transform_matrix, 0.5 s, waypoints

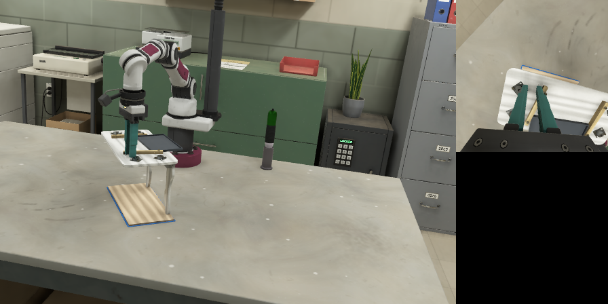R 538 4 207, -1 -1 -100, -69 -72 1, 17. Camera 1778 473 669, -94 -15 -32, -19 98 9
matrix: 0.720 -0.694 -0.007 0.538 -0.694 -0.720 -0.007 0.004 0.000 0.010 -1.000 0.207; gripper: 0.017

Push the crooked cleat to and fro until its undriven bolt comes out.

matrix: 0.727 -0.686 -0.009 0.540 -0.686 -0.727 -0.009 0.004 0.000 0.013 -1.000 0.206; gripper: 0.028
